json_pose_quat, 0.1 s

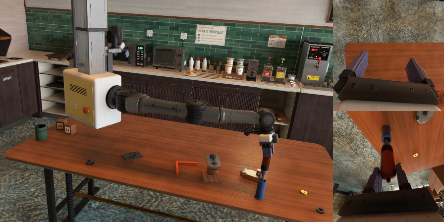R 359 -903 258, 4 -25 -97, 99 17 0, 36. L 546 383 543, 56 14 -82, 26 -97 0, 94. Base. Camera -915 -1294 867, 73 60 -33, 65 -76 6
{"right": {"position": [0.359, -0.903, 0.258], "rotation": [0.098, 0.640, 0.758, -0.082], "gripper": 0.036}, "left": {"position": [0.546, 0.383, 0.543], "rotation": [0.038, -0.946, -0.123, -0.299], "gripper": 0.094}, "base": [0.000, 0.000, 0.000]}

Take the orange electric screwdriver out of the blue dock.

{"right": {"position": [0.361, -0.903, 0.302], "rotation": [0.101, 0.645, 0.753, -0.082], "gripper": 0.000}, "left": {"position": [0.546, 0.382, 0.543]}}
